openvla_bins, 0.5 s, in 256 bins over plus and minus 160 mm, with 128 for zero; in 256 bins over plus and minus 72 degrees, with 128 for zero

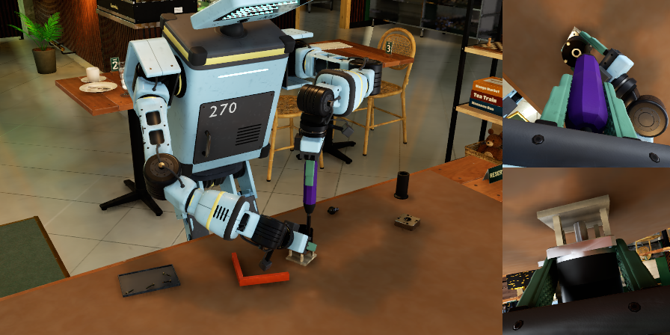R 139 210 1559, 47 25 85, -82 -22 52, 60. L 153 26 1453, -2 91 41, -24 39 -89, 32. Camera 870, -1 -91 -40

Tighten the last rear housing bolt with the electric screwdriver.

128 128 128 128 128 128 125 128 128 129 128 128 128 61
